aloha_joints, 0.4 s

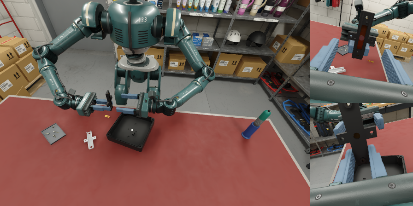R joints 57 45 -82 86 -8 50 -112, 470 -48 201, 0 100 0, 100 0 0, 24. L joints 46 39 -61 89 -31 48 -93, 470 16 230, 0 -100 0, -100 0 0, 76. Torso joints 405. Base. Camera 899 171 677, -70 -2 -71, -8 100 5
[0.801, 0.684, -1.060, 1.559, -0.533, 0.840, -1.622, 0.69, 0.994, 0.785, -1.427, 1.495, -0.133, 0.874, -1.960, 0.22, 0.405, 0.000, 0.000, 0.000]

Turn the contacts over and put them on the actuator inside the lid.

[0.801, 0.682, -1.061, 1.561, -0.535, 0.836, -1.621, 0.72, 0.994, 0.784, -1.427, 1.496, -0.135, 0.871, -1.958, 0.00, 0.405, 0.000, 0.000, 0.000]
